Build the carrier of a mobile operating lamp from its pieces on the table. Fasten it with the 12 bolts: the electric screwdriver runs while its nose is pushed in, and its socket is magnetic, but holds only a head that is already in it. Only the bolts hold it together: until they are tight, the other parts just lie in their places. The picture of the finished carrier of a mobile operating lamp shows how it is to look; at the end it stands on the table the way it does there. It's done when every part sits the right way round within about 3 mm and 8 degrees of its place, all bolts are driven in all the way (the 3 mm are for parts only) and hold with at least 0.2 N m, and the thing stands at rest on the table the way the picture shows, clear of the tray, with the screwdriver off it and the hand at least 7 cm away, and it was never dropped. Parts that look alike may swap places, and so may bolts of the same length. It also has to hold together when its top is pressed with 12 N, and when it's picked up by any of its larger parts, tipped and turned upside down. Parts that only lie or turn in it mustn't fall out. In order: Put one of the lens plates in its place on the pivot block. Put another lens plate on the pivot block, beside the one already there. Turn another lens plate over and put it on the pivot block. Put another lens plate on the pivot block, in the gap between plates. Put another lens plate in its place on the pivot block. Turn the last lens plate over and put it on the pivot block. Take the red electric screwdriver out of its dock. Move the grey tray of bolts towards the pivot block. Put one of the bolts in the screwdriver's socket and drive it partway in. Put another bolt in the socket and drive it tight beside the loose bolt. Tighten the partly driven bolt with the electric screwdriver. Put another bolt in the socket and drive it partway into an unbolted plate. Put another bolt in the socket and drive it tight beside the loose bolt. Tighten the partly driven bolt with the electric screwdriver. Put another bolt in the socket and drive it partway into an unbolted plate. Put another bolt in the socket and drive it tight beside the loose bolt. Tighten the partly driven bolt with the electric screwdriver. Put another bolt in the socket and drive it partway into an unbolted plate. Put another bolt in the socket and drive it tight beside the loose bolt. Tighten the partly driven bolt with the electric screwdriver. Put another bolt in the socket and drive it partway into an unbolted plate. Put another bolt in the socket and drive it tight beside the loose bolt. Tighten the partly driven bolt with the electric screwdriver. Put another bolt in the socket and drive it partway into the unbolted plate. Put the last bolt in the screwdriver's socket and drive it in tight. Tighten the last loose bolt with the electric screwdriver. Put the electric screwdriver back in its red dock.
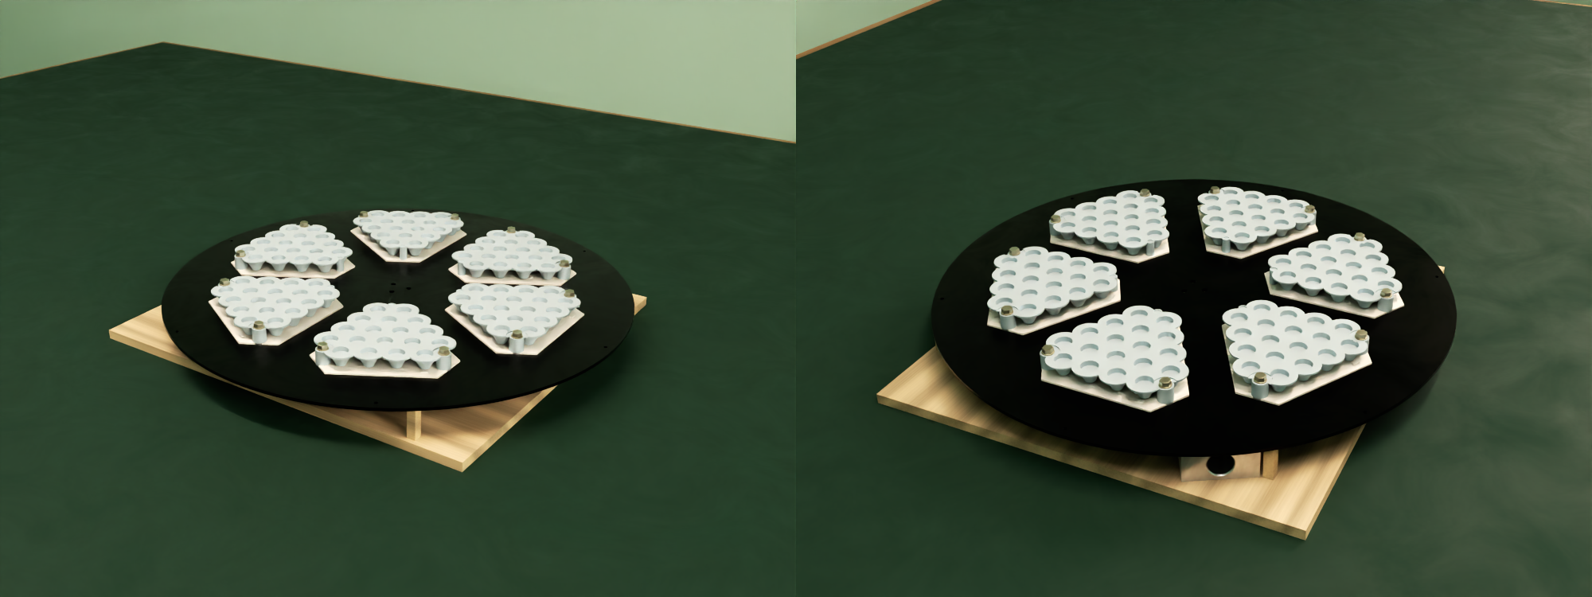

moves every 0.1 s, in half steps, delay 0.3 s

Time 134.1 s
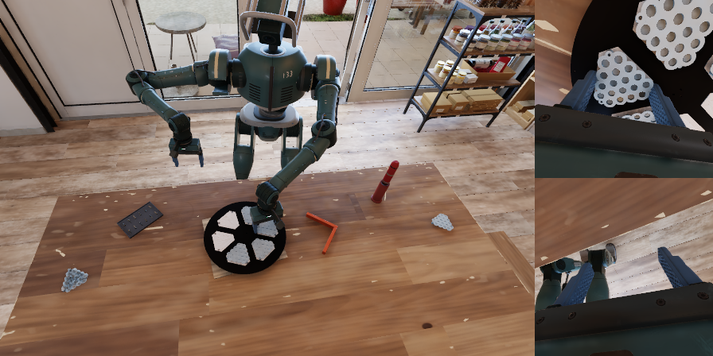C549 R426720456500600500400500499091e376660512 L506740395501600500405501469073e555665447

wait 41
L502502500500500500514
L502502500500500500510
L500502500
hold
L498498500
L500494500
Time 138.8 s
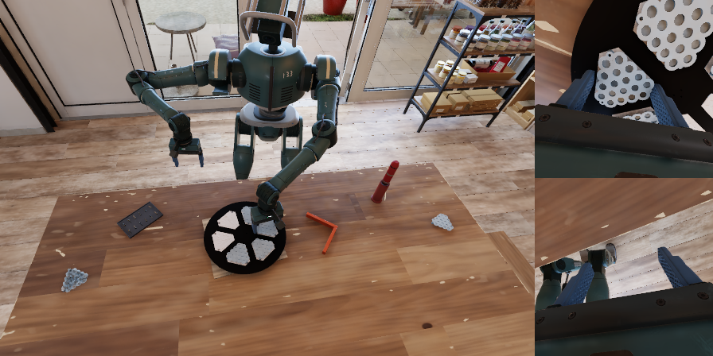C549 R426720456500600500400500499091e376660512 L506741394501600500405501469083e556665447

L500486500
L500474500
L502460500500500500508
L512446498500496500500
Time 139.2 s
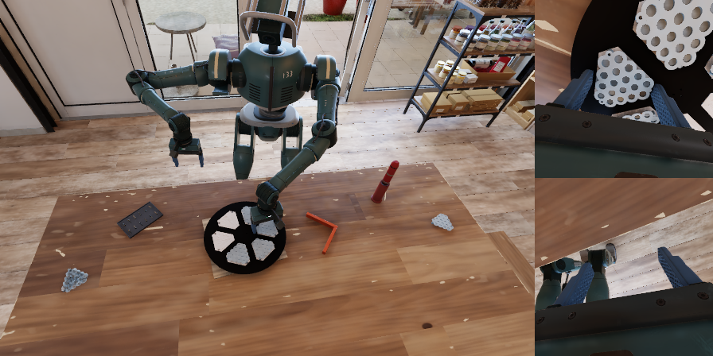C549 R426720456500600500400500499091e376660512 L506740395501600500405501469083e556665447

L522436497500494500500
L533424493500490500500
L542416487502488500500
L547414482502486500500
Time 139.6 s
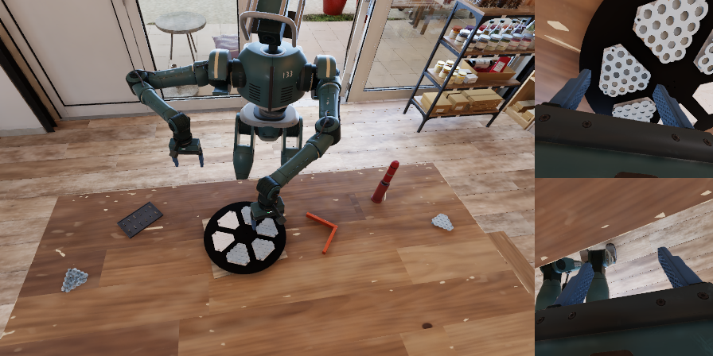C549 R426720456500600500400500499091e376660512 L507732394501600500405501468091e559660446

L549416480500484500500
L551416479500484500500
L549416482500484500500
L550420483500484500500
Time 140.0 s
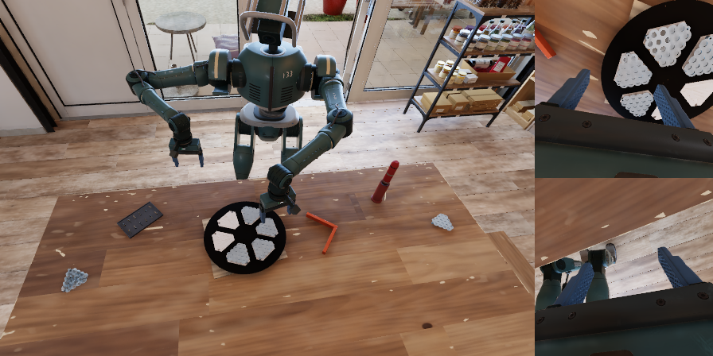C549 R426720456500600500400500499091e376660512 L516714392501600500409501459091e567650446

L548422486500484500500
L550418485500484500500
L553420489500486500500
L561436498500486500500
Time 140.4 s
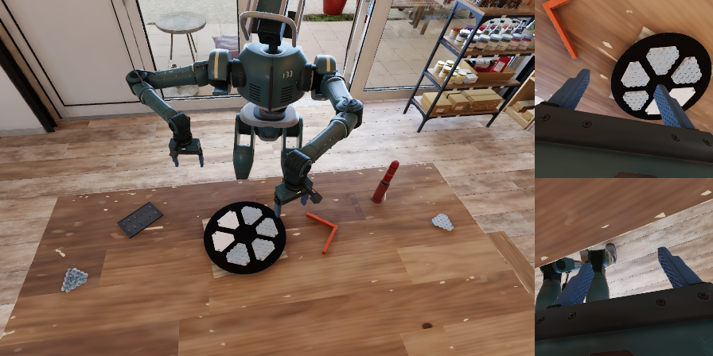C549 R426720456500600500400500499091e376660512 L526696387501600500414501449091e572641447

L571456506502484500500
L581478516502484500500
L589492524500484500500
L596500531500484500500
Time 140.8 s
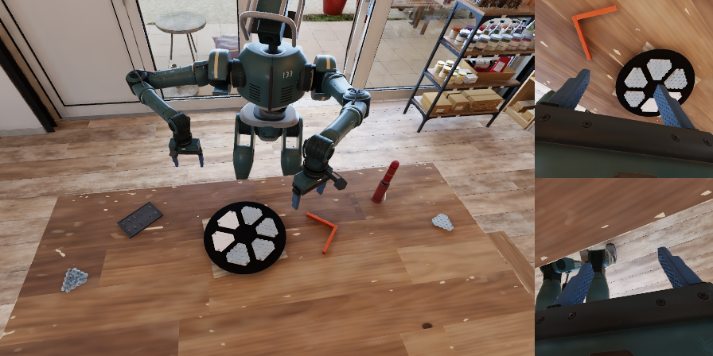C549 R426720456500600500400500499091e376660512 L537681385501600500420500440091e577634449

L599500534500484500500
L602500536500484498500
L603498536500484498500e577498547
L601500534502484500500
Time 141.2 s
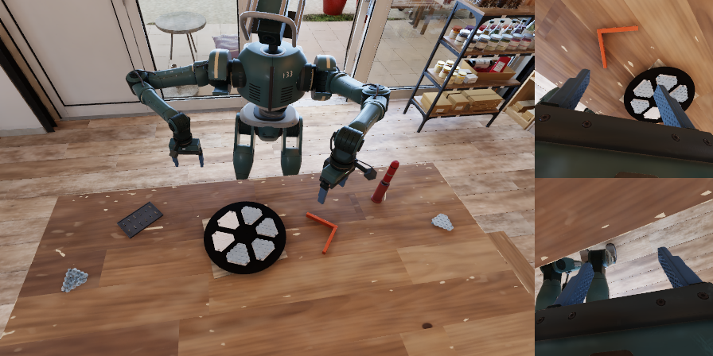C549 R426720456500600500400500499091e376660512 L555676389501600500428500431091e595632454

L597502533502484502500
L596502531500484500500
L598498531500484500500
L601496532500484500500
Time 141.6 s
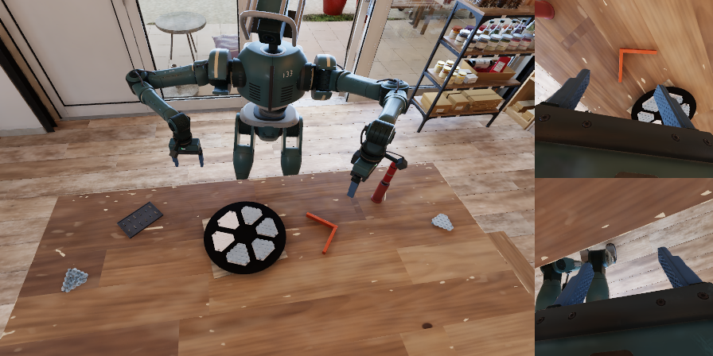C549 R426720456500600500400500499091e376659512 L580676397501600500438500421091e612633464

L601496532500484500500
L599496532502484500500
L594498531502482500500
L596498531500482498500e525504540
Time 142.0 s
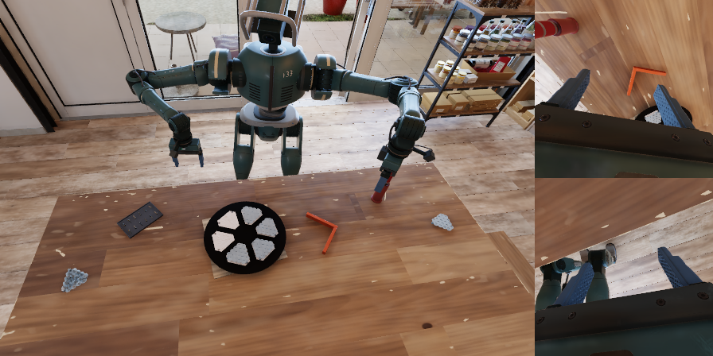C549 R426720456500600500400500499091e376659512 L602676403500600500448500414091e624635474

L601500532500484498500
L600500530500484500500
L600502528500484500500
L596502531500484500500
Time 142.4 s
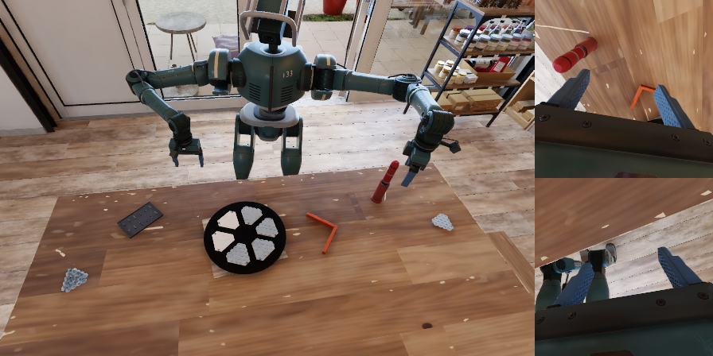C549 R426720456500600500400500499091e376659512 L624675410501600500460500408091e631637483

L593502534500484498500
L591508534500484498500
L585516535500484500500
L571528534500484500500
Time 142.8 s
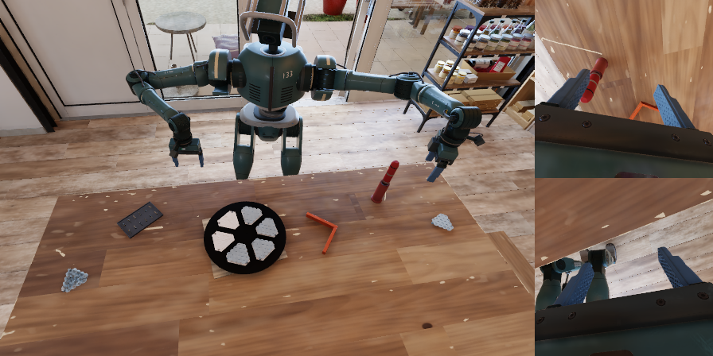C549 R426720456500600500400500499091e376660512 L646676416500600500471500404091e634639488

L556542535500486498500
L543560540500486498500
L536574544500484500500
L532582544500484500500
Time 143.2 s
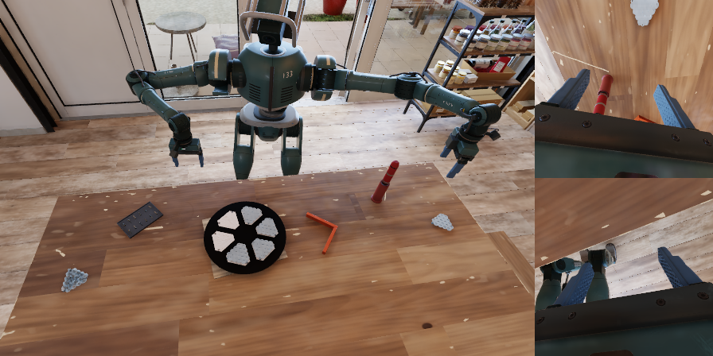C549 R426720456500600500400500499091e376660512 L664679424500600500483500401091e636641492

L527584543500484500500
L527586543500484500500
L529588541500484500500
L533588542500484500500
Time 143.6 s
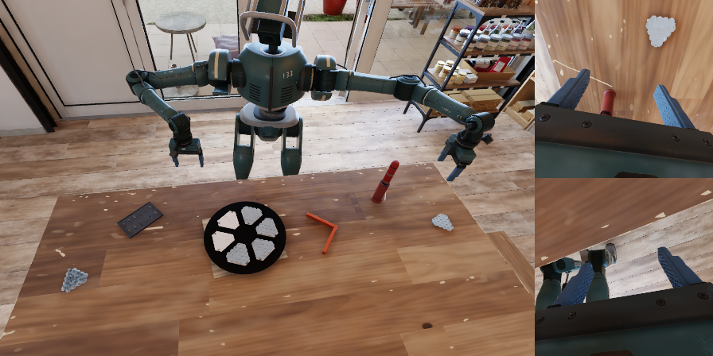C549 R426720456500600500400500499091e376660512 L673695433500600500495500400091e640648500

L535584542500484500500
L531576541500484500500
L523564534500488500500
L516546525500492500500
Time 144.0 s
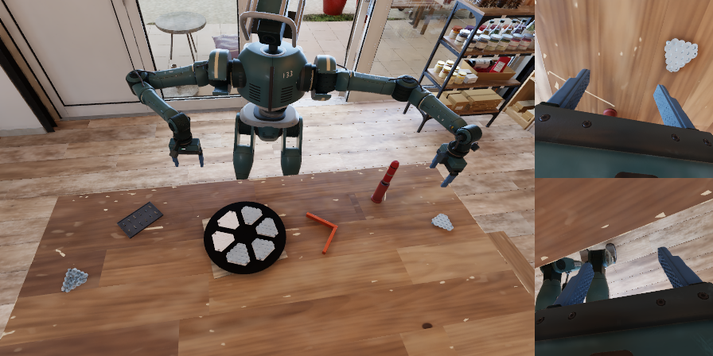C549 R426720456500600500400500499091e376660512 L680714442500600500507500400091e642653507

L511526514
L505510505500498500500
hold
hold
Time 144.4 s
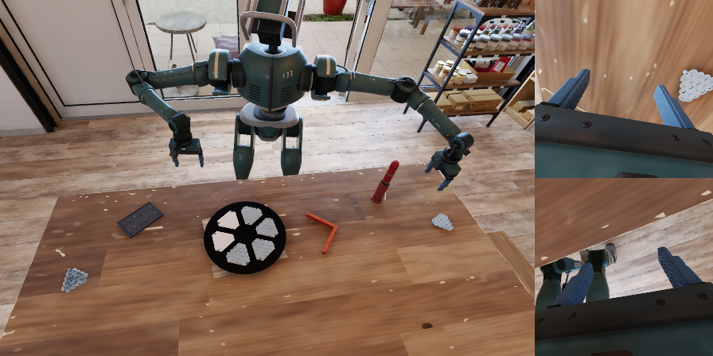C549 R426720456500600500400500499091e376660512 L685728449500600501517500401091e643655509

L500500500
hold
B499502498
B497506492
B494513483
B491520474
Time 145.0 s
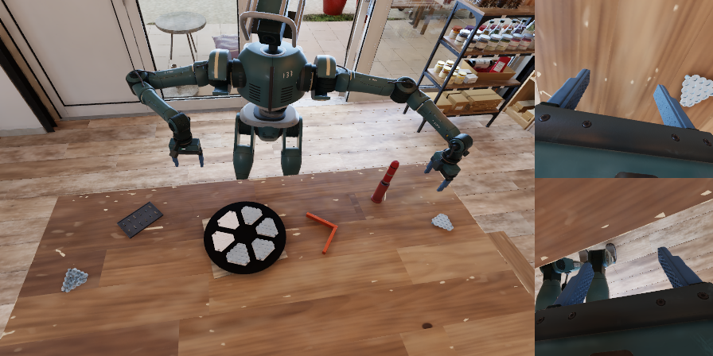C549 R426720456500600500400500499091e376660512 L686729450500600500517500402091e642655509

B489525466
B488529460
B486533457
B485534455
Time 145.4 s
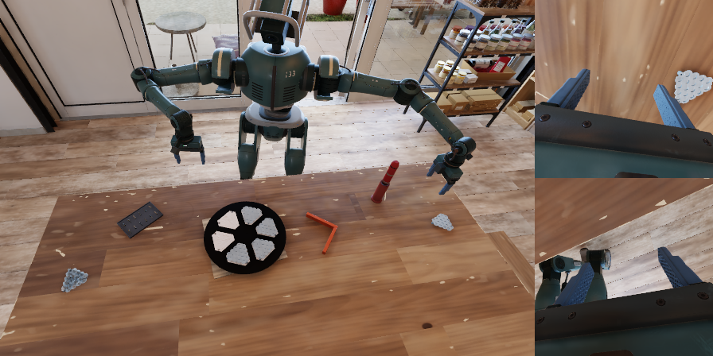C549 R427720462500600500400500504091e380660521 L687729444500600501513500401091e646655505

B486534455
B487532457
B488529461
B489525466
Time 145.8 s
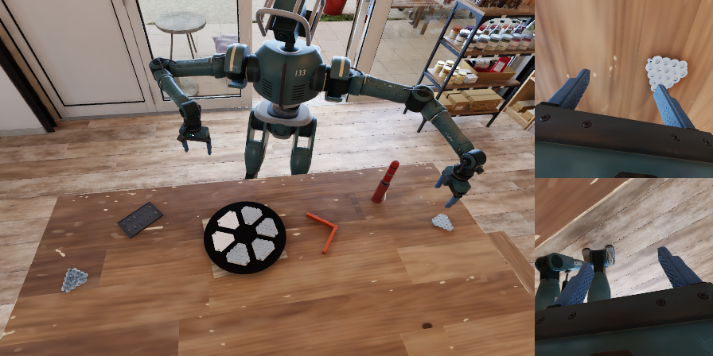C549 R432720478500600500401500517091e393660543 L688730427500600501500501400091e655655492

B491520473
B494514482
B497507491
hold
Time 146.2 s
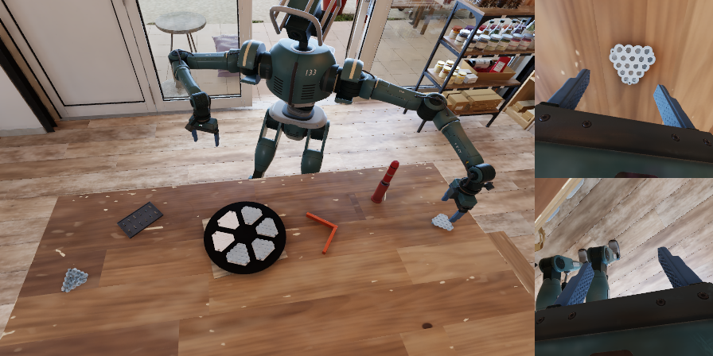C549 R439720493500600500404500529091e408660561 L686730411500600501488501401091e662655479

hold
hold
hold
hold
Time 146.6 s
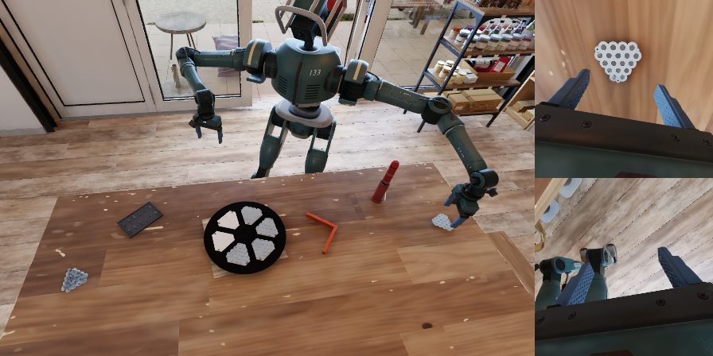C549 R441720497500600500405500532091e413660567 L686730406500600501484501401091e664655476

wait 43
L500500500500498500500
L500504500500492500500
L502508500500486500500
L504514501500474500500
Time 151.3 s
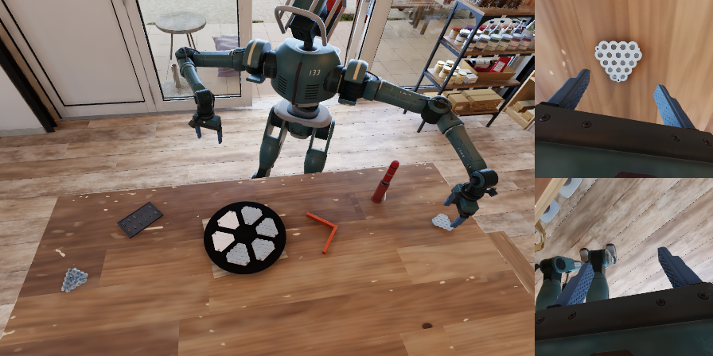C549 R441720497500600500405500532091e413660566 L686729406500600500484500401091e663655476

L505518505500462500500
L508522507500452500500
L509528506500446500500
L511530502500446500500
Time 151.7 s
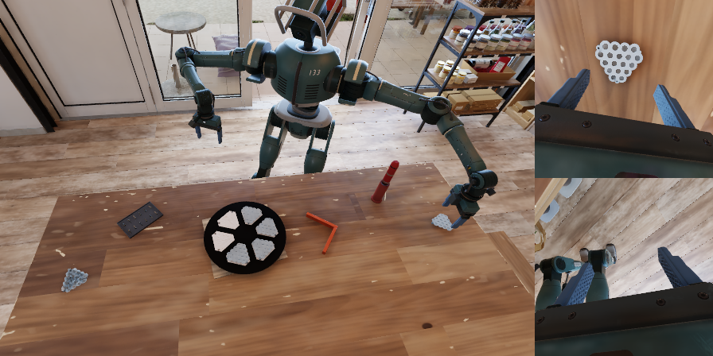C549 R441720497500600500405500532091e413660566 L686731406500600500492500400091e663656475

L511528502500452498500
L509528504500462498500
L507528505498472500500
L502530502500484500500
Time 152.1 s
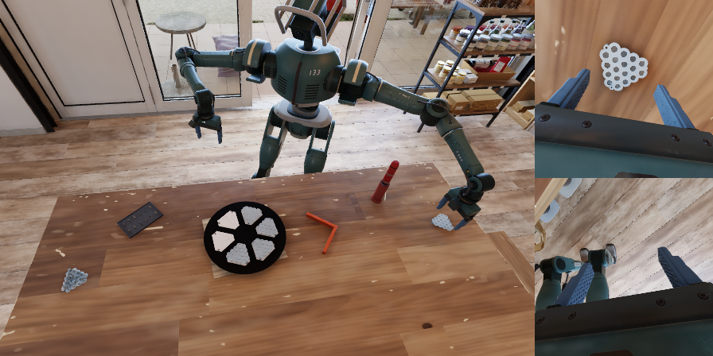C549 R441720497500600500405500532091e413660566 L688737407500600501534501406091e662657474

L500530500500494500500
L500522500
L502514502
L500508500
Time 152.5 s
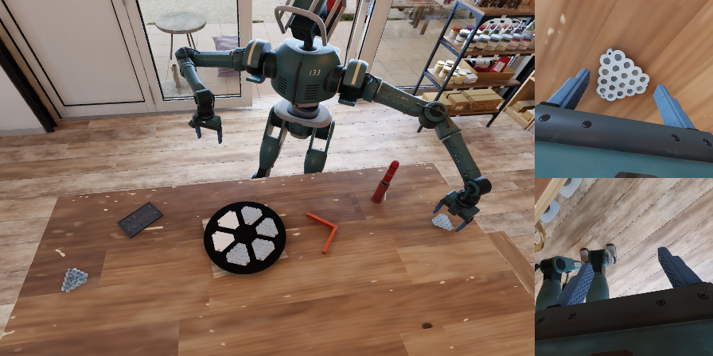C549 R441720497500600500405500532091e413660566 L690742408500600500554500416091e661659471

L500504498500500500495
hold
hold
L500500500500500500495
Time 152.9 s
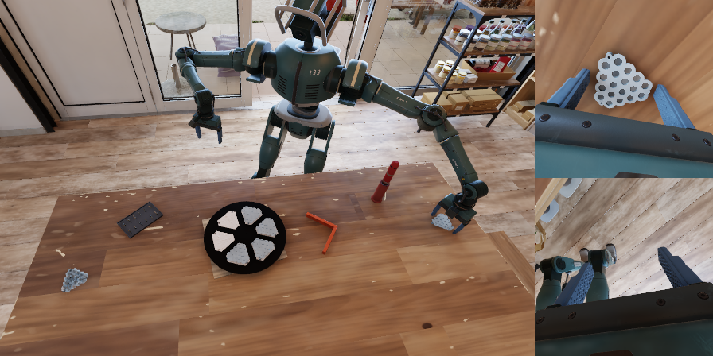C549 R441720497500600500405500532091e413660566 L690747408500600500555500416091e660661470

hold
L500500500500500500495
hold
L500500500500500500495
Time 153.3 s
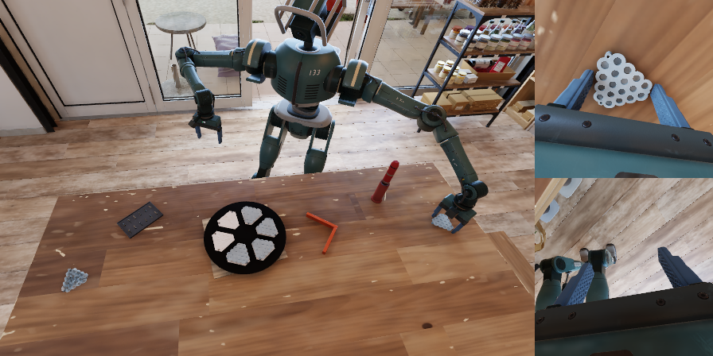C549 R441720497500600500405500532091e413660566 L690747408500600500555500416081e659661470

hold
L500500500500500500495
hold
hold
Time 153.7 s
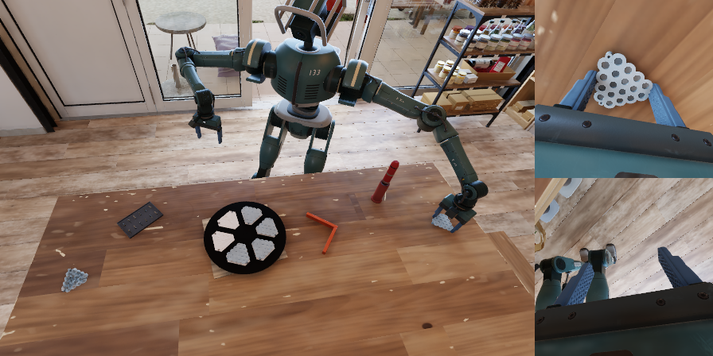C549 R441720497500600500405500532091e413660566 L690747408500600500555500416074e659661470

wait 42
L500496500
L500490500
L500476500
L500464502
L496456499
L486454493500502500500
